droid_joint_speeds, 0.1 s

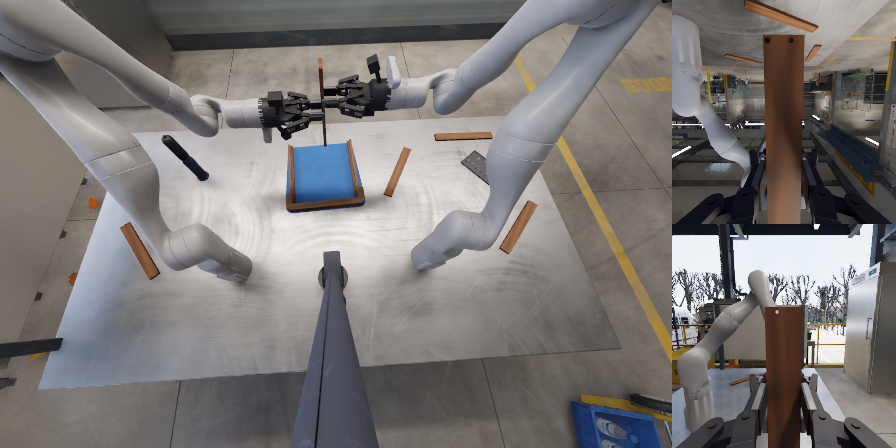R joints -13 32 -16 122 -87 82 152, 421 -24 371, 1 100 0, 100 -1 0, 34. L joints -21 41 -29 123 -85 72 -21, 421 23 330, 0 -100 0, 100 0 0, 34. Camera -104 -3 800, 36 -2 -93, -6 -100 0

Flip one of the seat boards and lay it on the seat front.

[0.00, 0.00, 0.00, 0.00, 0.00, 0.00, 0.00, 0.73, 0.00, 0.00, 0.00, 0.00, 0.00, 0.00, 0.00, 0.38]
